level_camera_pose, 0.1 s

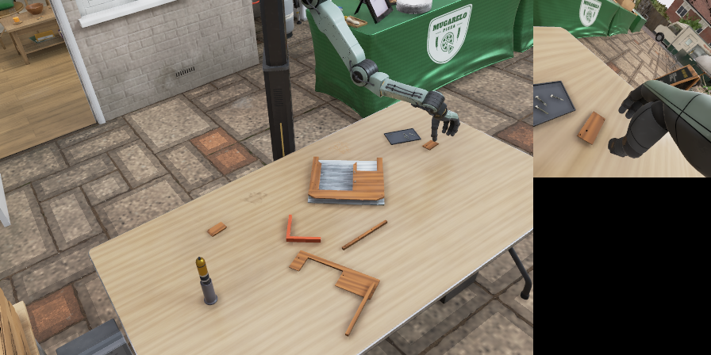R 664 1250 1765, 0 100 0, 78 0 62, 58, tips 19 17 148, 27 95 150, 5 94 150, -16 95 145. Base. Camera 1331, -6 63 78, 100 10 0
R666812691500600500578500562058t500500500i500500500m500500500r500500500 B500500500

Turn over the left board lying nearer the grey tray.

R663813690500600500579500562058 B510500510
